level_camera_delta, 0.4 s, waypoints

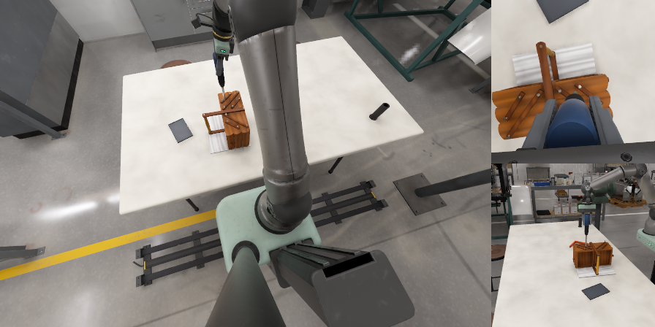R -112 457 627, -26 97 -3, -14 0 99, 34. Base. Camera 805, 0 91 40, 100 0 0

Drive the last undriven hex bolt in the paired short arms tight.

R500501500500500500490
